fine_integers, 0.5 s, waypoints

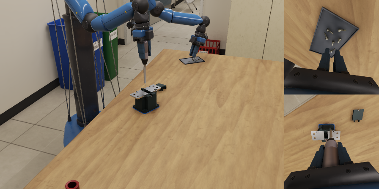R 623 -57 258, 10 3 -99, -23 97 1, 35. L 391 550 50, -3 -37 -93, 100 -9 0, 16. Base. Camera 1642 -910 737, -69 56 -46, 64 77 -2
62304,-5717,25843,-3526,30213,288,3494,39057,54992,4964,21137,19252,-3988,1576,0,0,0

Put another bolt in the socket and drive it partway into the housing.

62330,-6038,24777,-3524,30211,286,2638,39047,54965,4996,21139,19248,-3975,1576,0,10,-2
